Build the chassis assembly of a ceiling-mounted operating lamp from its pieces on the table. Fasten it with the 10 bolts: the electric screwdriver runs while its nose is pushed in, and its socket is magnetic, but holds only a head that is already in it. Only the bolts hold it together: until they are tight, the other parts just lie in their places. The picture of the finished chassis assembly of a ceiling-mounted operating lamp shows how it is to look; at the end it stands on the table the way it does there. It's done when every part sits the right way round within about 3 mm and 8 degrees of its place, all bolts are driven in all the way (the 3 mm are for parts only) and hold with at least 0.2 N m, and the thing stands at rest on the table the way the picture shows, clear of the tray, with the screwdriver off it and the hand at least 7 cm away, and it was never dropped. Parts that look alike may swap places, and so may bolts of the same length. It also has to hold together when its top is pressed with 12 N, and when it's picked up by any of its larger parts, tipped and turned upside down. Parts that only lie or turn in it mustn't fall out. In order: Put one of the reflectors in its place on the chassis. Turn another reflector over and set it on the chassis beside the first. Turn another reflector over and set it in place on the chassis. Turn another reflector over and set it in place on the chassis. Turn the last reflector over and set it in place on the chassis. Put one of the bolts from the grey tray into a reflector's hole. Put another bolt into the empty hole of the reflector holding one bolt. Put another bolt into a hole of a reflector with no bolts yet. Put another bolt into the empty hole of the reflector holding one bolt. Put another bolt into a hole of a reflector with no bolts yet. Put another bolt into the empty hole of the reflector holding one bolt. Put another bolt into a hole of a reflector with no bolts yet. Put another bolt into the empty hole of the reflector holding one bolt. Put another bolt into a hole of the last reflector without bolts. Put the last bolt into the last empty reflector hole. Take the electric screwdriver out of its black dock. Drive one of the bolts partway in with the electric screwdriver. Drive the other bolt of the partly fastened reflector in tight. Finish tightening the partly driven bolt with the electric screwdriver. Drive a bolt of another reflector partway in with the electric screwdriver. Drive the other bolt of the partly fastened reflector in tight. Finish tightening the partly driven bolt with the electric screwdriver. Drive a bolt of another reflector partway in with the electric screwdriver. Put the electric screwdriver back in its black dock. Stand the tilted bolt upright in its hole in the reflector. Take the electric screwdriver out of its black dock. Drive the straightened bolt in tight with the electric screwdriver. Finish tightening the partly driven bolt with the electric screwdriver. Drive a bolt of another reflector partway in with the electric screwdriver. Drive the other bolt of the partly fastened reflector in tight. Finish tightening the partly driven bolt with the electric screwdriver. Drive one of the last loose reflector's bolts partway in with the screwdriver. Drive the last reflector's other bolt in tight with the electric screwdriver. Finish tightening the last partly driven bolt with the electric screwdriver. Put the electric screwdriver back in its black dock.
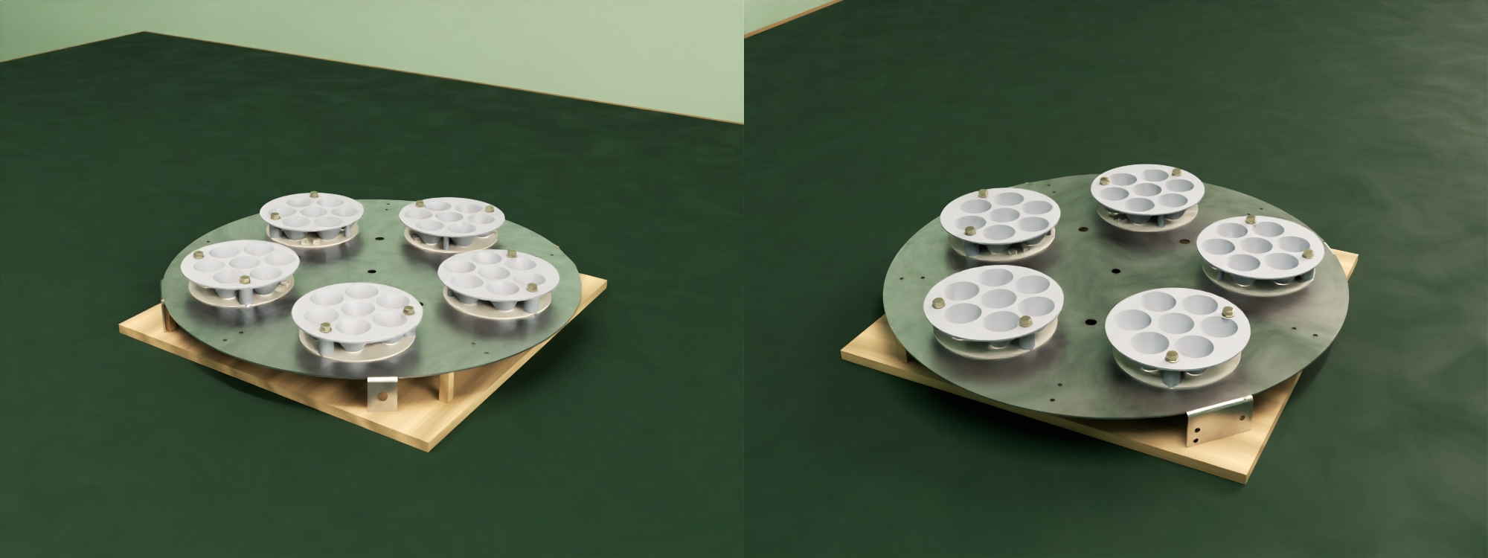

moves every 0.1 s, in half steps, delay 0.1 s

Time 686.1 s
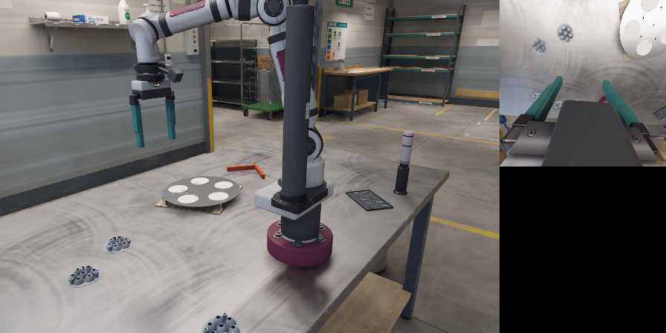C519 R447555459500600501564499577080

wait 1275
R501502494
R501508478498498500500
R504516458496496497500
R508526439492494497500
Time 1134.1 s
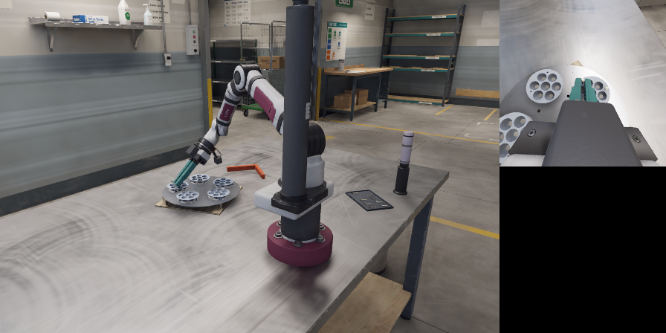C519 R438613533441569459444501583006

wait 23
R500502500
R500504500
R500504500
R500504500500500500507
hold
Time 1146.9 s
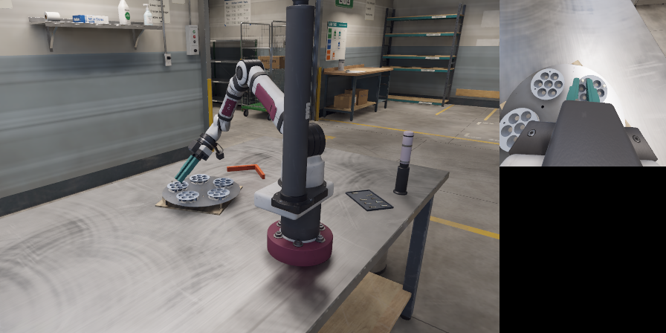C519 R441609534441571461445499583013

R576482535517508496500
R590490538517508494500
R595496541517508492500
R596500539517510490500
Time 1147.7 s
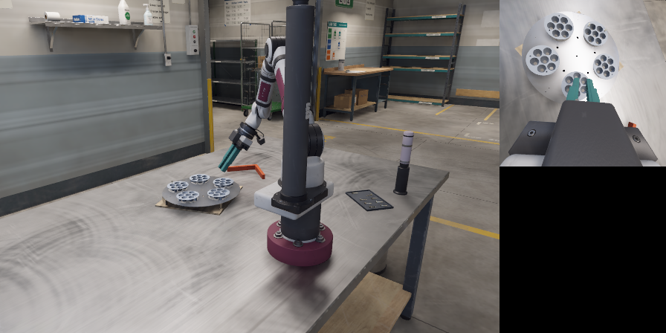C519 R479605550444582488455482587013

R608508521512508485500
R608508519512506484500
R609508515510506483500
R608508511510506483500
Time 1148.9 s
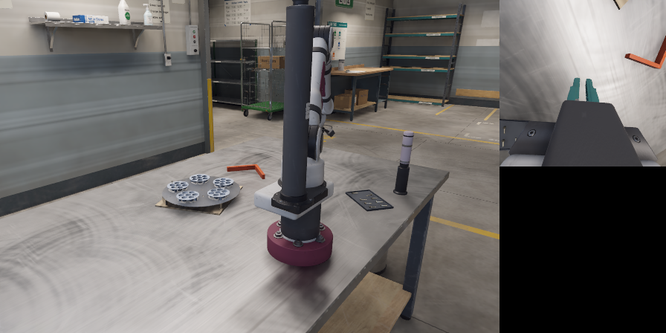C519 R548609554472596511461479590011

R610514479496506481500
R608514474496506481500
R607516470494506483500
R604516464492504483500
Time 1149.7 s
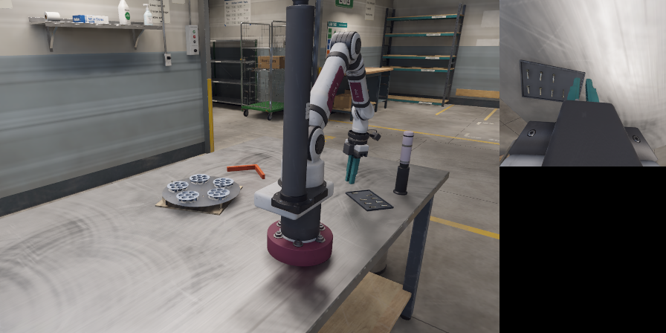C519 R593615541494600506465493593011

R562530472493504491500
R541530479495502493500
R522526489
R508520497
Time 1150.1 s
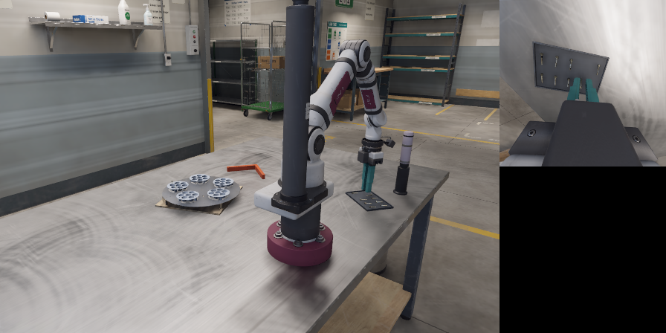C519 R604621536498600501467499594011

hold
R500502500
hold
hold
hold
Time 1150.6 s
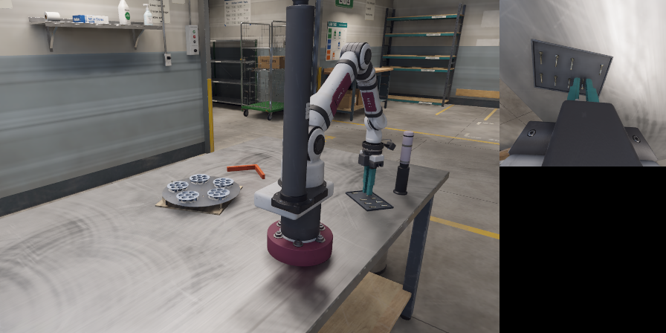C519 R605623536499600501467499594011

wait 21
R500502500
R500506500
R500510500
R500512500
R500512500
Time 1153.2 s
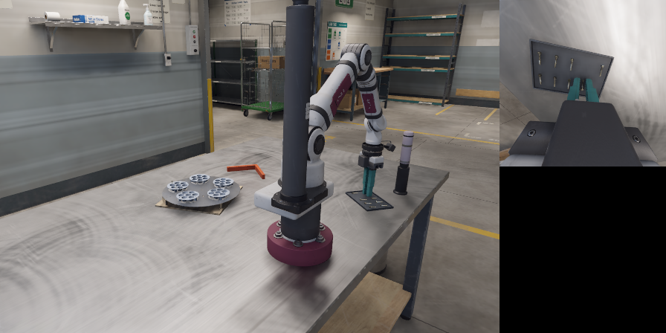C519 R605625536499600501466499594011

R500508500
R500504500
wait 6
R500502500500500500489
hold
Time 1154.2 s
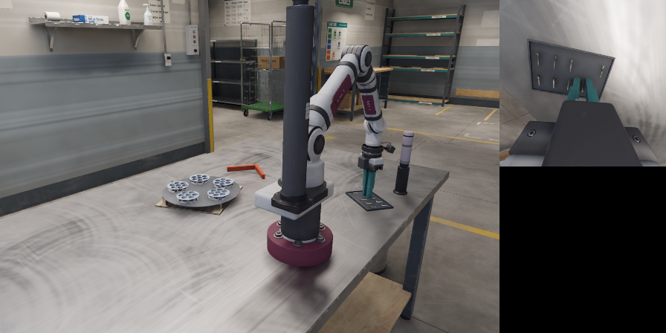C519 R605626536499600501467499594011

hold
hold
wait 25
R500496500
R500490500
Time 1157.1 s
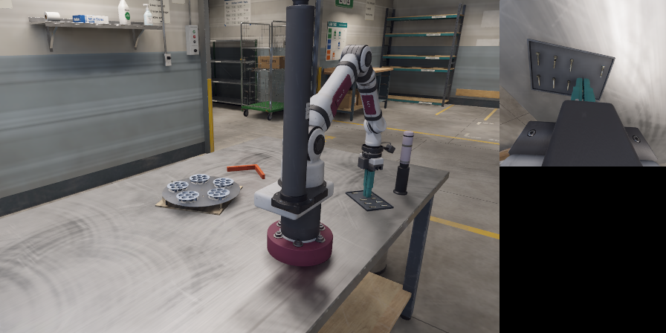C519 R605626536499600501467499594002

R494478501500504500500
R483470506500508500500
R460466511500514500500
R439468516500520500500
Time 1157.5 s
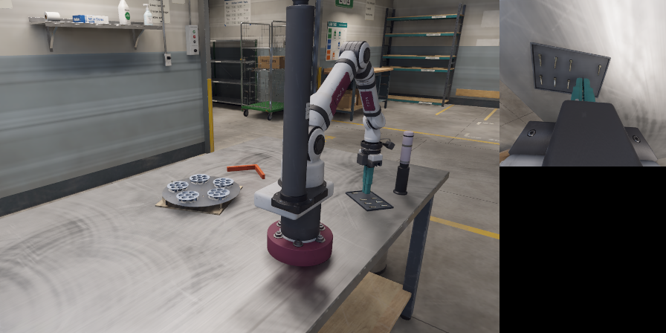C519 R603622536500600501469499595002

R420478521500526502500
R406486526500532502500
R398496524500534502500
R400504525500534502500
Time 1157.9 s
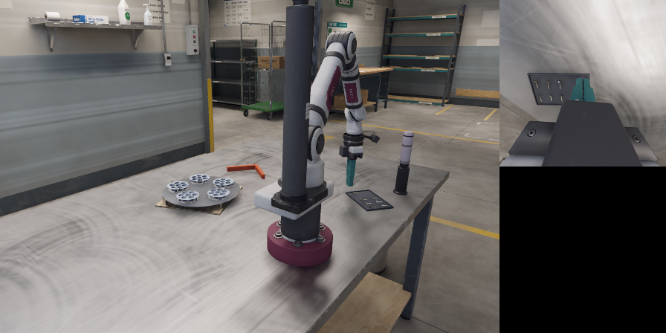C519 R587616541501600501488499599002

R410514524500532502500
R422522522499528504500
R443528517501520504500
R462532509502512502500
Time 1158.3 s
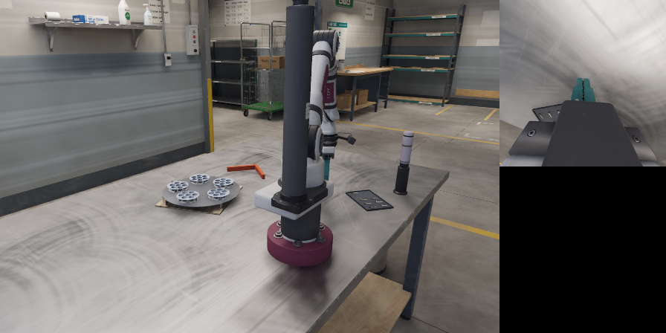C519 R568619545501600500511500599002

R479528503
R494518501
R498510500
hold
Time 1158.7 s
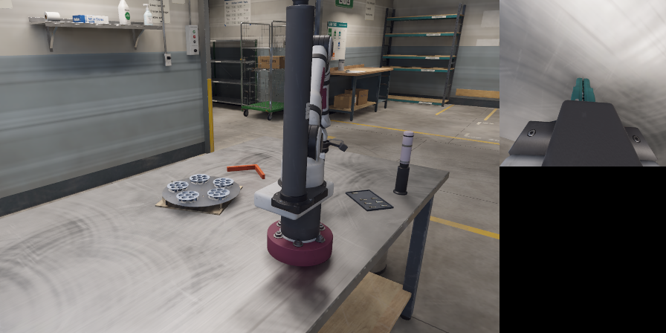C519 R563624546500600501516499599002

R500500500
hold
hold
R500500500500502500500
hold
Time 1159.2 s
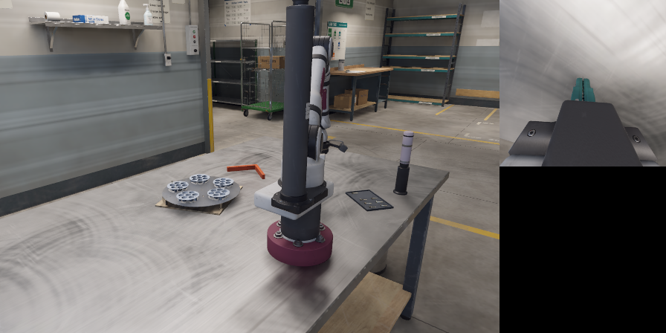C519 R563625546500600501516499599002

hold
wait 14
R500504500
R500508500
R500508500
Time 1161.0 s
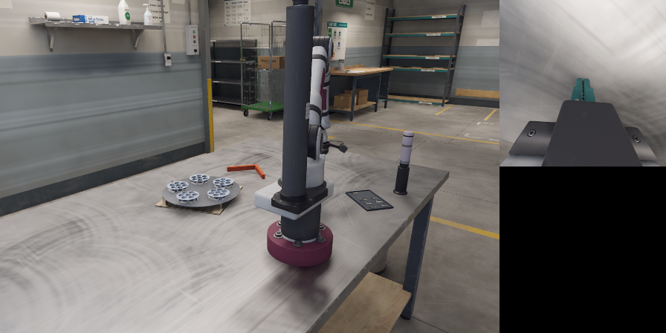C519 R563625546500600501517499599002

R500506500500500500514
R500502500500500500511
hold
R500500500
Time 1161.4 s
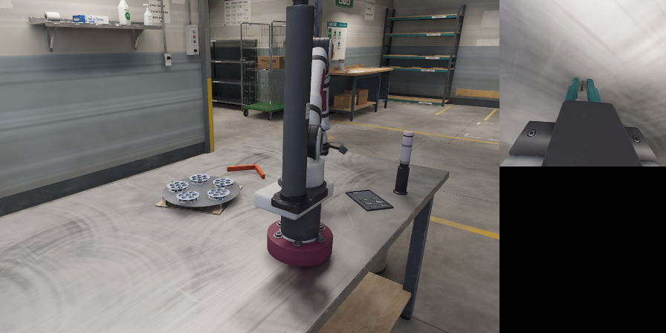C519 R563626546500600501517499599016

hold
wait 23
R502498500501500510500
R506496499505500525500
R508494499506500533500
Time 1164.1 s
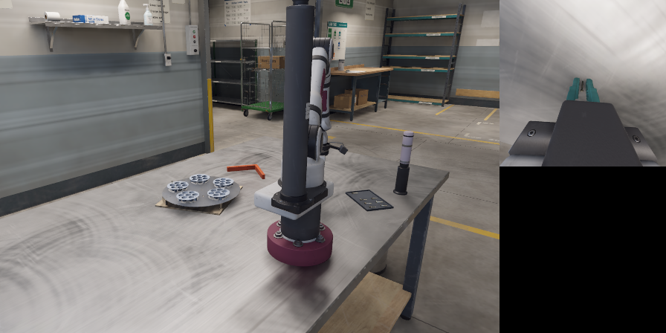C519 R563626546497600501517500599013

R508496499506500533500
R508498499508500533500
R508498497507500535500
R506498499507500535500
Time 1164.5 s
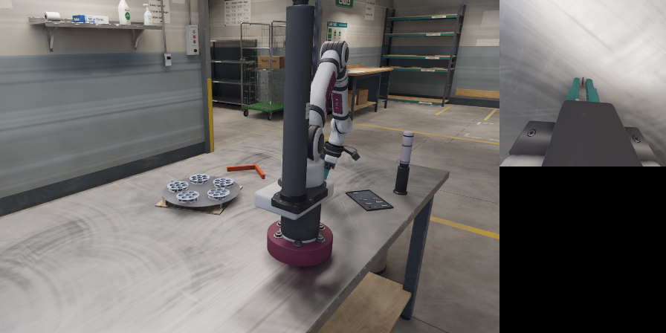C519 R564626546473596505517500599013

R504498501506500533500
R502500500505500523500
R500502500503500510494
R500504500
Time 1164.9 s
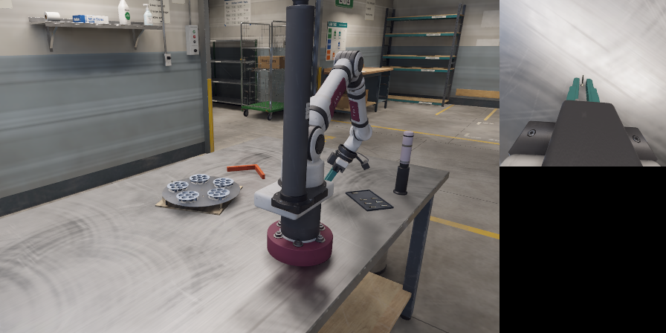C519 R565625546452587509517500599013

hold
R500502500500500500497
hold
hold
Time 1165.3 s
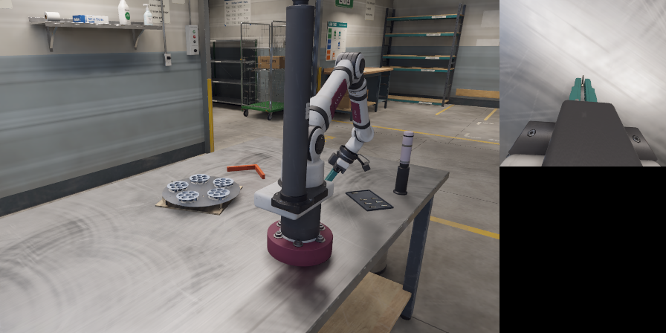C519 R565625546450586509517500599006

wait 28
R500498500
R498492500
R494480499498502500500
R488468500496506501500
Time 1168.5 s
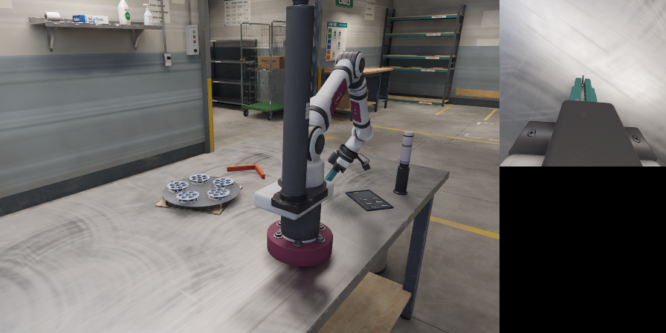C519 R565624546450586509517500598006

R472462500490512503500
R454462500481520506500
R430464499472528510500
R412470496468532514500
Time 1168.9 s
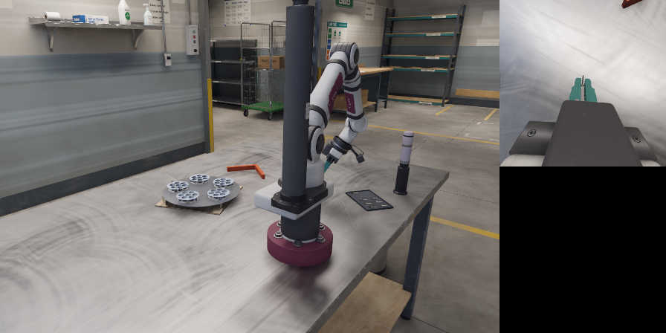C519 R557616546449586506529510595006

R402476495464536513500
R400480492460536511500
R401480489458536508500
R399482484456536508500
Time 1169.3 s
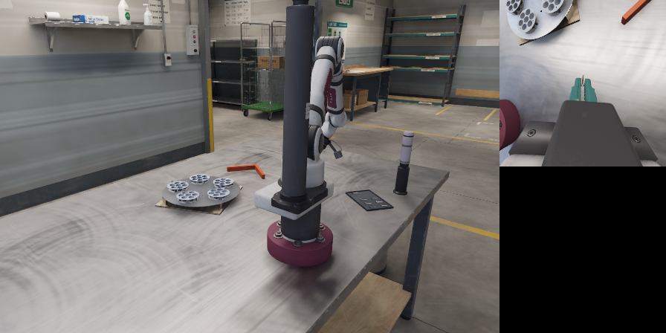C519 R537611544444583497550537578006

R397482484456534508500
R397484486455534506500
R397484482453534502500
R400486478452532499500
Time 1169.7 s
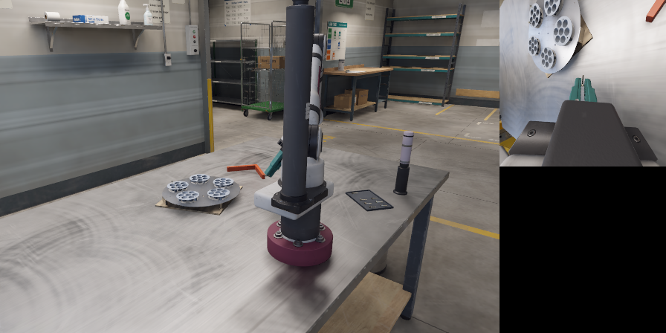C519 R515607541440579486566559547006

R401488472452530498500
R401488470452530496500
R401490468450530493500
R402494466449528491500
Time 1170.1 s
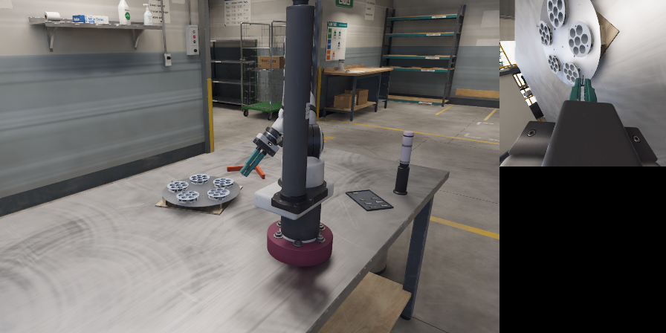C519 R493605535439574473575565508006

R402494464449528487500
R404494463450526483500
R406496463448526481500
R408500461449526477500
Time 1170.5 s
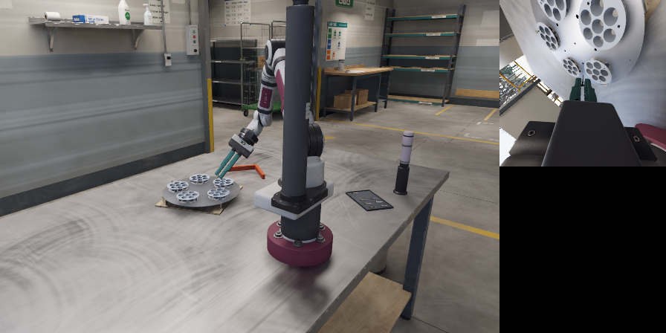C519 R473603527441569458581551470006

R411502460449524475500
R415504460451522473500
R424510465457520474500
R436516469465516477500
